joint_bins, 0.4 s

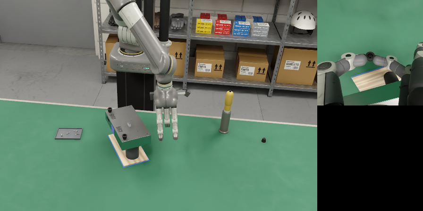R joints 16 36 50 113 -45 51 32, 506 232 115, 0 10 -100, 99 11 1, 12, tips 0 -19 158, 30 108 170, 0 16 159, -30 103 172. Torso joints 705. Base. Camera 1731 296 1031, -82 -7 -56, -11 99 3

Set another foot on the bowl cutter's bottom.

172 164 160 96 136 168 1 0 128 128 128 128 128 128 128 128 128 128 128 128 128 128 128 128
